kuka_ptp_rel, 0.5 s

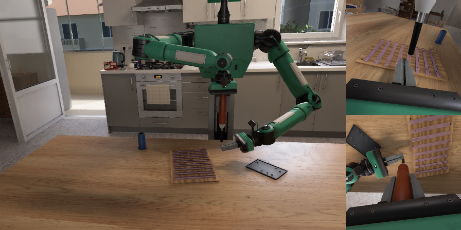R joints 92 19 -100 101 -89 81 70, 529 -7 266, -1 0 -100, 20 -98 0, 29. L joints 23 32 -56 91 -58 27 -90, 535 5 80, 28 -94 -21, -96 -29 0, 2. Torso joints 727. Base. Camera 1617 -32 606, -93 -17 -32, -17 99 -4

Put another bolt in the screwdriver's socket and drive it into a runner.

R: PTP_REL {A1 -1.24, A2 -0.74, A3 -0.61, A4 -2.06, A5 -1.00, A6 -0.81, A7 -1.14}
R: GRIP(0.0)
L: GRIP(0.3)
